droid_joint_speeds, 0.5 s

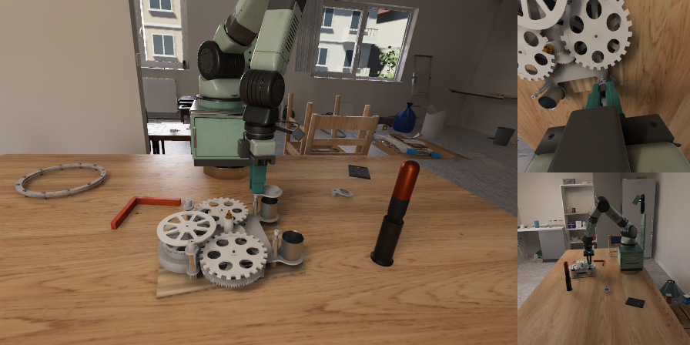R joints -38 44 -32 126 56 26 43, 375 46 877, 0 0 -100, -99 -13 0, 13. Camera 930 -52 1158, -90 16 -40, 15 99 6

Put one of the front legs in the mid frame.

[0.03, 0.01, 0.03, 0.00, 0.02, -0.02, -0.03, 1.00]
